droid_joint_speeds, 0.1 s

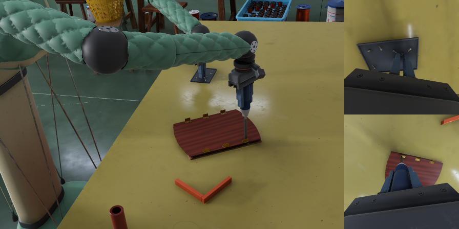R joints 80 17 -100 73 -100 76 -89, 896 11 938, 4 -5 -100, -54 -84 2, 36. L joints 33 66 -63 101 63 -69 -168, 631 491 780, 0 0 -100, -39 -92 0, 9. Torso joints 843. Camera 1039 -1172 1655, -28 80 -54, 96 28 -9

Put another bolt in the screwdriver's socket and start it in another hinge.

[0.00, -0.01, 0.00, -0.02, 0.00, -0.01, -0.01, 1.00, -0.02, 0.01, 0.00, 0.00, 0.00, 0.02, 0.00, 0.91, -0.001]
